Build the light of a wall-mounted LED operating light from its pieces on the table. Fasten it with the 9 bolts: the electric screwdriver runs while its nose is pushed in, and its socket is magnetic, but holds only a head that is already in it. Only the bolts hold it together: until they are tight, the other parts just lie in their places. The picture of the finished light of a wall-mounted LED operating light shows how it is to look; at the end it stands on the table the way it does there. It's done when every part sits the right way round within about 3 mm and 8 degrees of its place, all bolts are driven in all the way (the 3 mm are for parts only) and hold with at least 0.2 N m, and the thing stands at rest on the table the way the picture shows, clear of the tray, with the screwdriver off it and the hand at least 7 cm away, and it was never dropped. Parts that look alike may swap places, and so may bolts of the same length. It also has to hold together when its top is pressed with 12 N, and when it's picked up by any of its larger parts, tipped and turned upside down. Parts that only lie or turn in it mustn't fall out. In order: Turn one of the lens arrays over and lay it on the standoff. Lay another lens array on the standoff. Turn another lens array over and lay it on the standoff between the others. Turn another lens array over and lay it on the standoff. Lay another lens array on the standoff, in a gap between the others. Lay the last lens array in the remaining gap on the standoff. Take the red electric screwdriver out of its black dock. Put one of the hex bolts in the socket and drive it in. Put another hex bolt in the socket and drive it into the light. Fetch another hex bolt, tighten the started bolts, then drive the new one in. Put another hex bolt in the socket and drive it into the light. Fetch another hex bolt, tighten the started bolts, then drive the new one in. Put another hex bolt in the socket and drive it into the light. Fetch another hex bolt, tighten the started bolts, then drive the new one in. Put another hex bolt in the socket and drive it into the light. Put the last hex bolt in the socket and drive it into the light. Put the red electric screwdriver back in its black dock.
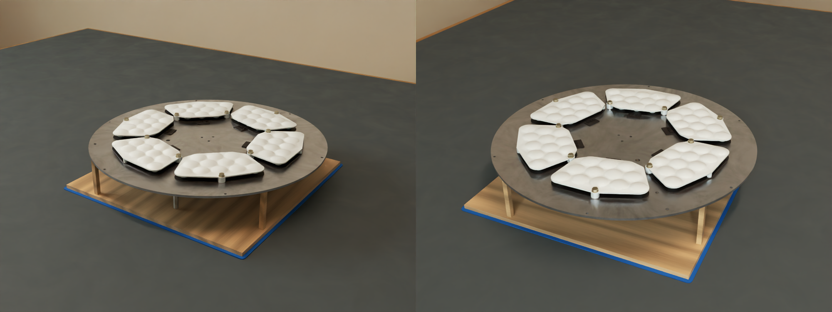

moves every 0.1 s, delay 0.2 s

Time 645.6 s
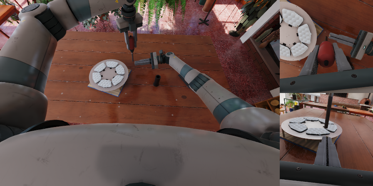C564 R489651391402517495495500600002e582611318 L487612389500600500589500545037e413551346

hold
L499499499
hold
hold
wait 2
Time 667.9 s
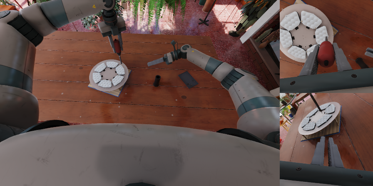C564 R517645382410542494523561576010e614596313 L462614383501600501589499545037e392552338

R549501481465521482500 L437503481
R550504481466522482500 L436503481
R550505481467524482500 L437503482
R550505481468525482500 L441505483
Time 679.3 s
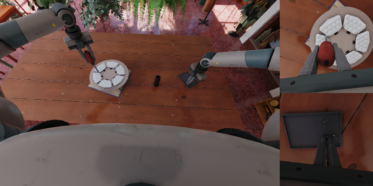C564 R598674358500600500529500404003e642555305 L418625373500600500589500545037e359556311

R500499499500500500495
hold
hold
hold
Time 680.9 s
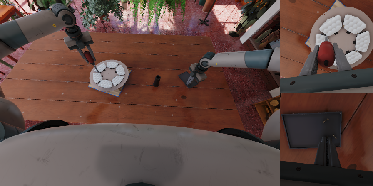C564 R598675358500600500529500404002e642555305 L418625373500600500589500545037e359556312

hold
hold
hold
hold
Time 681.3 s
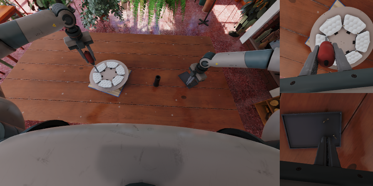C564 R598675358500600500529500404002e642555305 L418625373500600500589500545037e359556312

hold
hold
hold
hold
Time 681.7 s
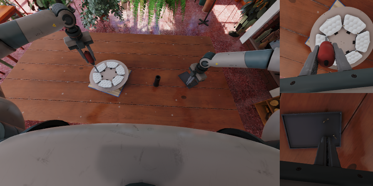C564 R598675358500600500529500404002e642555305 L418625373500600500589500545037e359556311

hold
hold
hold
hold
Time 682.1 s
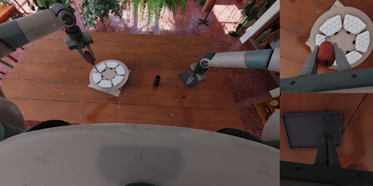C564 R598675358500600500529500404002e642555305 L418625373500600500589500545037e359556311

hold
hold
hold
hold
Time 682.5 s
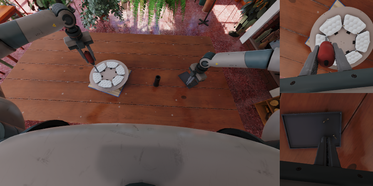C564 R598675358500600500529500404002e642555305 L418625373500600500589500545037e359556311

hold
hold
hold
hold
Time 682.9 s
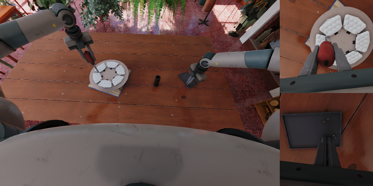C564 R598675358500600500529500404002e642555305 L418625373500600500589500545037e359556312

hold
hold
hold
hold
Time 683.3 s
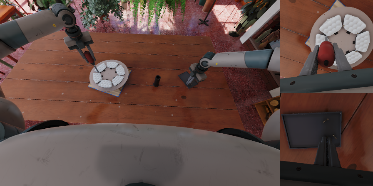C564 R598675358500600500529500404002e642555305 L418625373500600500589500545037e359556312

hold
hold
L501498499
L501500499
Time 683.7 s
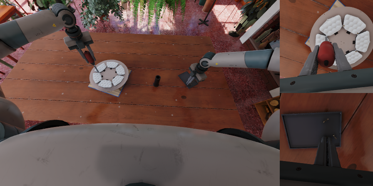C564 R598675358500600500529500404002e642555305 L418625373500600500589500545037e359556312

L502500499
L501501499
L501500499
L501501499
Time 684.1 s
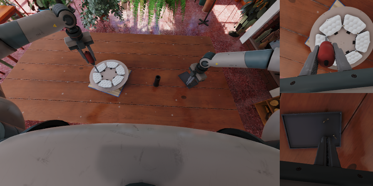C564 R598675358500600500529500404002e642555305 L418626374500600500589500545037e359557312

L501501499
hold
hold
L500498499
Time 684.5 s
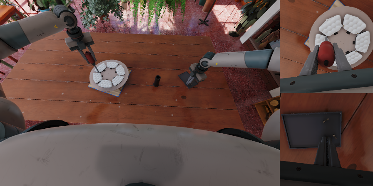C564 R598675358500600500529500404002e642555305 L418627374500600500589500545037e359557312

L500498499500500499500
hold
hold
hold
hold
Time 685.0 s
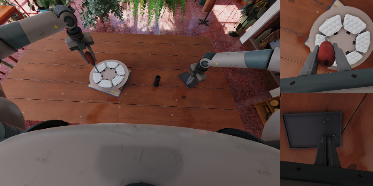C564 R598675358500600500529500404002e642555305 L418627374500600500589500545037e359557312

hold
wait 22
R500496499 L500500499
R499492499500499500500 L500502499
R495485500500496502500 L500503499
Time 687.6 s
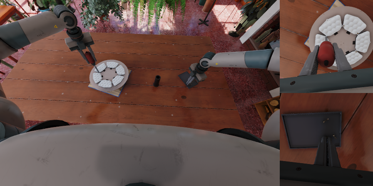C564 R598675358500600500529500404002e642555305 L418627374500600500589500545037e359557312

R489479502500492504500 L500504499
R477475506500484508500 L500504499
R466474509501477511500
R456473512503470515500
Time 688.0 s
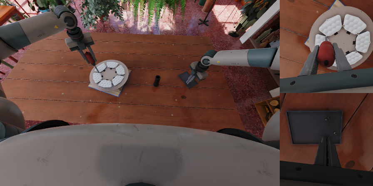C564 R596670359497600500534501406002e642554305 L418627374500600500589500545037e359557312

R451473513505465518500 L500503499
R450473514507463519500
R449473515508462520500
R448475515511463520500 L500503499
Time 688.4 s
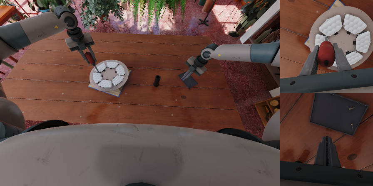C564 R582662363481598499563511423002e642552306 L418628374500600500589500545037e359558312

R447478515513463520500
R447481515515464520500 L500504499
R447484515517465520500
R447487515519466520500
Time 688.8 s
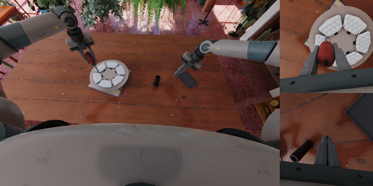C564 R566654368461592498583535457002e640556307 L418628374500600500589500545037e359558312

R448489515520467520500
R448490515522468520500
R449491515524470521500 L500503498
R449491514526471521500
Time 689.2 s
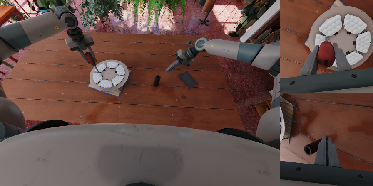C564 R550650372444583497583555494002e636564310 L418628374500600500589500545037e359558312

R449491514527473521500 L500503499
R450491515529474521500 L500503499
R450493515530476521500
R450498515532478521500
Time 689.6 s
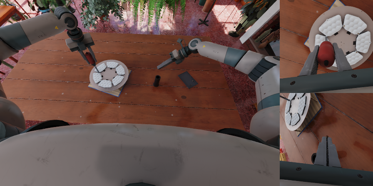C564 R532647378426567495560569542002e629576313 L418628374500600500589500545037e359558312

R450502515533479521500e459545508 L500503499
R450506515534481520500
R450508515535483520500 L500503499
R451509514535485520500
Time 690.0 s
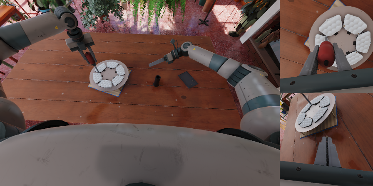C564 R515646383413549495528558576002e618590315 L418628374500600500589500545037e359558312

R452509513535487520500
R455508512534490519500 L501503499
R461507511530492517500
R470506508523495513500
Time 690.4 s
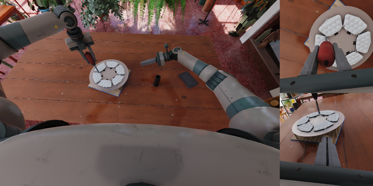C564 R501648387406533494505532595002e601603317 L418627374500600500589500545037e359558312

R480504506516497509500 L501503499
hold
hold
hold
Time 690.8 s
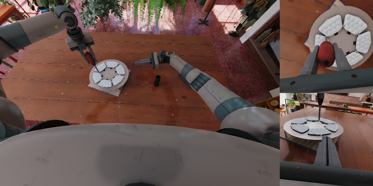C564 R490651391402517494495502600002e584610318 L418628374500600500589500545037e360558312

hold
hold
hold
hold
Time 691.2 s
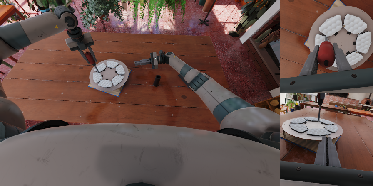C564 R489651391402517494494500600002e582610319 L418628374500600500589500545037e360558312

hold
hold
hold
hold
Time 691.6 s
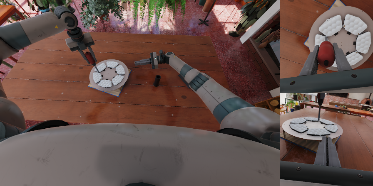C564 R489651391402517494494500600002e582610319 L418628374500600500589500546037e360558312

hold
hold
hold
hold
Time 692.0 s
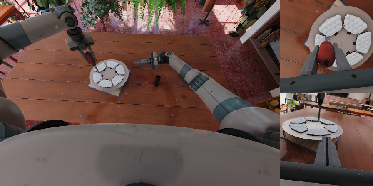C564 R489651391402517494494500600002e582610319 L418628374500600500589500545037e360558312

hold
hold
hold
hold
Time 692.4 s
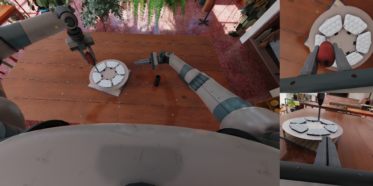C564 R489651391402517494494500600002e582610319 L418628374500600500589500545037e360558312

hold
L500501499
L500499499
L500496498
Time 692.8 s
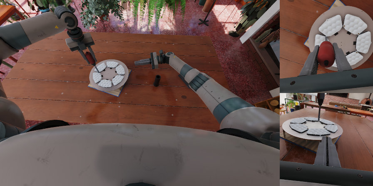C564 R489651391402517494494500600002e582610319 L418628374500600500589500545037e360558312

L500492498
L501487495
R500498498501500500500 L502481491
L506478482
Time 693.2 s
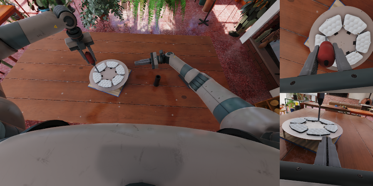C564 R489651391402517494494500600002e582610318 L418627373501600500589500545037e359557311

L509483473
L510490466
R501499499 L509495465
L508499471
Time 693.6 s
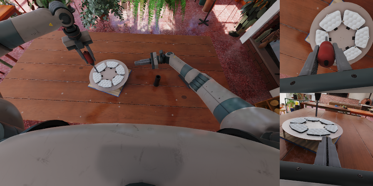C564 R489651391402517495494500600002e582610318 L419622369500600500589500545037e358555310

L507500479
L505499488
hold
hold
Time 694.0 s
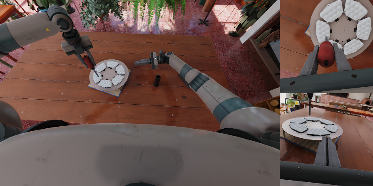C564 R489651391402517495494500600002e582610318 L422622359500600500589500545037e355555307

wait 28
L502499498
L503500497
L505502496
L507505495
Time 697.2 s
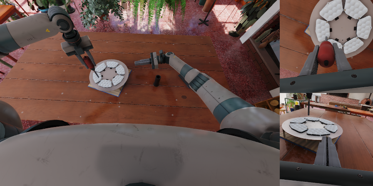C564 R489651391402517495494500600002e582610318 L422622358500600500589500545037e355556306

L507506494
L507506494
L505505496
L503504498
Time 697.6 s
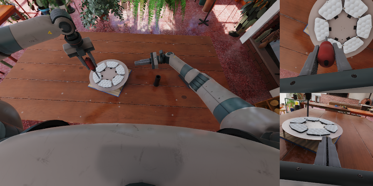C564 R489651391402517495494500600002e582610318 L424624357500600500589500545037e355557307

L502503499
L501502499
hold
hold
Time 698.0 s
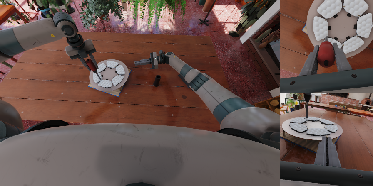C564 R489651391402517495494500600002e582610318 L425626357500600500589500545037e356558307

hold
hold
hold
hold
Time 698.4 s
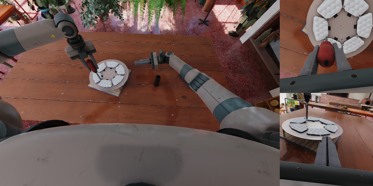C564 R489651391402517495494500600002e582610318 L425626357500600500589500545037e356558307

hold
hold
hold
hold
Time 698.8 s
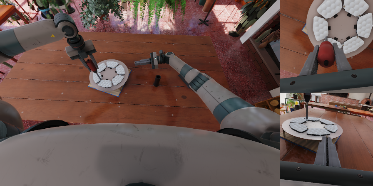C564 R489651391402517495494500600002e582610318 L425626357500600500589500545037e356558307

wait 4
L500499499
hold
hold
L500499500
hold
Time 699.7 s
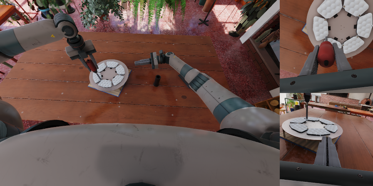C564 R489651391402517495494500600002e582610318 L425626357501600500589500545037e356558307

L500501500
L501502499
L501503499501500501500
hold
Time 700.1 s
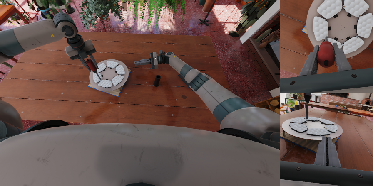C564 R489651391402517495494500600002e582610318 L425626357501600500589499545037e355558307

L500502499
L500502499
hold
L500502499
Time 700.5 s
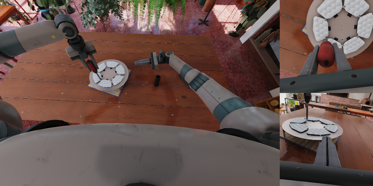C564 R489651391402517495494500600002e582610319 L425627357500600500589500545037e356558307

hold
hold
L501502499
hold
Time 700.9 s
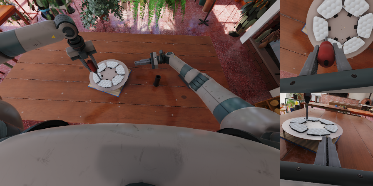C564 R489651391402517495494500600002e582610319 L425627357501600500589499545037e355558307

L501503499
hold
hold
L500503499
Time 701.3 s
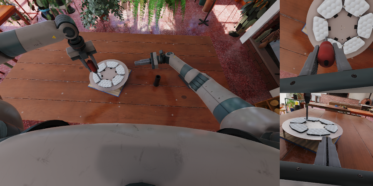C564 R489651391402517495494500600002e582610319 L425627357500600500589500545037e356559307

hold
L500503499
L500503499
hold
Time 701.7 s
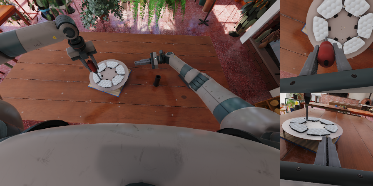C564 R489651391402517495494500600002e582610319 L425628357500600500589500545037e356559307

hold
hold
hold
hold
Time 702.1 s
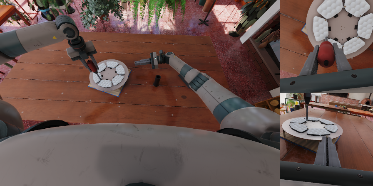C564 R489651391402517495494500600002e582610319 L425628357500600500589500546037e356559307

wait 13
L500502499
L500501499
L500498499
L500495499
L501489500
L502482500e502490505
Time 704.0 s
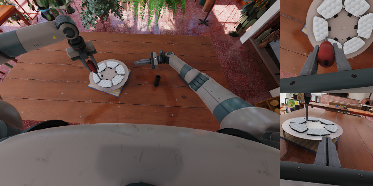C564 R489651391402517495494500600002e582610319 L425628357500600500589500545037e356559307

Re497498502 L507475503
L516471506
L528475512
L539480520
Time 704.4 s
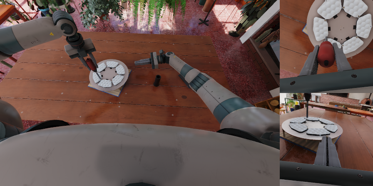C564 R489651391402517495494500600002e583610318 L425623357500600500589500545037e356556307

L549486526
L555489528
L558490528
L559490529
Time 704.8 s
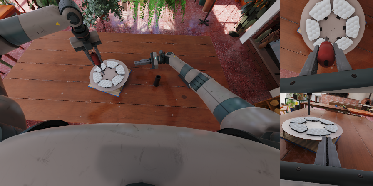C564 R489651391402517495494500600002e582610319 L434618362500600500589500545037e364554318

L558489529
L558489529
L557489528
L557489528
